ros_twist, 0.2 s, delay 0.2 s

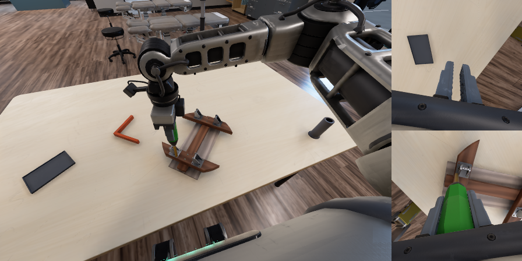R 392 -19 196, 0 0 -100, 97 -26 0, 33. L 389 299 353, 0 0 -100, -93 -36 0, 12. Base. Head -15 50. Camera 114 -20 521, 62 -17 -77, -26 -97 0

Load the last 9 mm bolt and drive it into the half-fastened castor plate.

right_twist: {linear: {x: 0.000, y: 0.000, z: 0.000}, angular: {x: 0.00, y: 0.00, z: 0.00}}
right_gripper: {position: 0.023}
left_twist: {linear: {x: 0.000, y: 0.000, z: 0.000}, angular: {x: 0.00, y: 0.00, z: 0.00}}
left_gripper: {position: 0.012}
cmd_vel: {linear: {x: 0.000, y: 0.000}, angular: {z: 0.00}}
head: {pan: 0.00, tilt: 0.00}
